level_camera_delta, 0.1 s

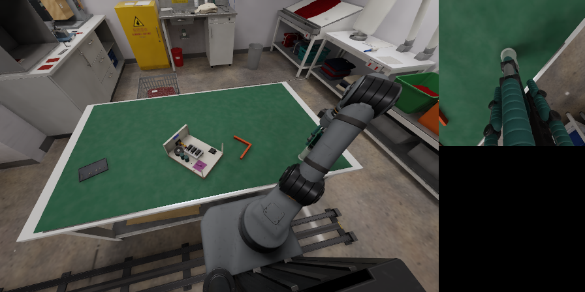R 515 623 485, -1 100 0, 100 1 -5, 57. Base. Camera 771, 0 80 60, 100 0 0

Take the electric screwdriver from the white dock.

R500512500501500500500
